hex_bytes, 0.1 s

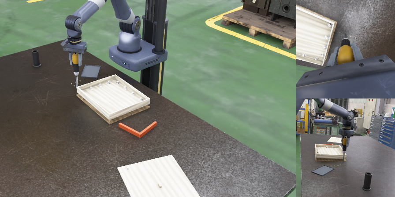R -336 899 1737, 0 100 0, -98 0 20, 36. Base. Camera 1062, 3 54 84, 100 -5 0

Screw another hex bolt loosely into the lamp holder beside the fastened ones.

8048028008007FD9BEFFF800800800
